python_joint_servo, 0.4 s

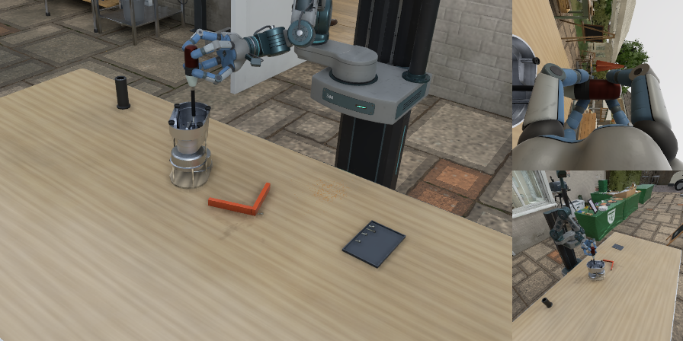R joints 89 -113 30 127 68 -40 103, 599 -201 335, 94 -35 -2, -24 -66 71, 49, tips 0 -34 156, 33 0 156, 0 34 156, -34 0 156. Torso joints 586. Base. Camera 1612 740 888, -68 -49 -54, -60 80 3
arm.servo_j([1.545, -1.973, 0.523, 2.221, 1.187, -0.697, 1.806])
arm.gripper.move(0.049)
arm.move_thumb(0.000, -0.034, 0.156)
arm.move_index(0.033, 0.000, 0.156)
arm.move_middle(0.000, 0.034, 0.156)
arm.move_ring(-0.034, 0.000, 0.156)
torso.move(0.586)
base.move(0.000, 0.000, 0.000)

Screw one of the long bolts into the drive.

arm.servo_j([1.542, -1.962, 0.524, 2.218, 1.181, -0.703, 1.803])
arm.gripper.move(0.034)
arm.move_thumb(0.000, -0.009, 0.146)
arm.move_index(-0.005, -0.005, 0.134)
arm.move_middle(-0.001, -0.002, 0.137)
arm.move_ring(0.006, -0.005, 0.132)
